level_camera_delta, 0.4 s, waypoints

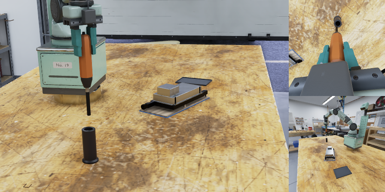R -168 246 1212, 0 100 0, -83 0 -57, 32. Camera 570, -1 30 95, 100 2 0

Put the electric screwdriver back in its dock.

R495505489499501500468
